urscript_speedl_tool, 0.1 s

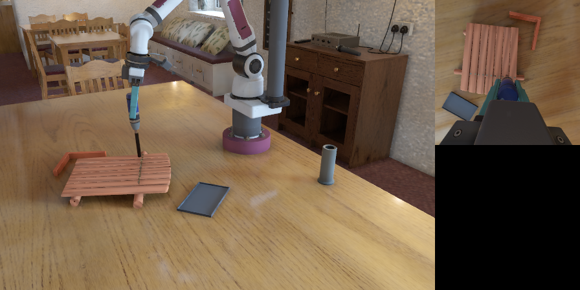R -254 360 1053, -19 98 -2, -13 0 99, 30. Camera 550, -1 41 91, 100 1 0

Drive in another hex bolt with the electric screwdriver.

speedl(in_tool([0.000, 0.000, 0.000, 0.00, 0.00, 0.00]), a=5)
rq_move(190)
